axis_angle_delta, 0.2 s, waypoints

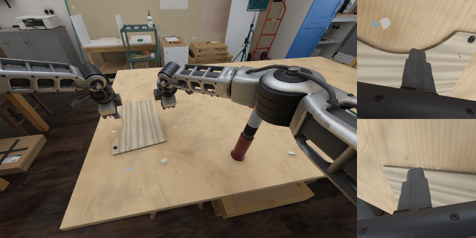R 617 106 71, 47 24 -85, -79 -32 -53, 0. L 544 296 53, 30 8 -95, 88 35 31, 0. Base. Head 4 42. Camera 124 6 429, 74 5 -67, 7 -100 0

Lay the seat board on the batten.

right position: 0.0 0.0 -1.4; rotation: 0.35 -0.90 -0.26 0.2
left position: 0.0 0.0 0.0
base: 0.0 0.0 0.0
head: -0.1 0.0
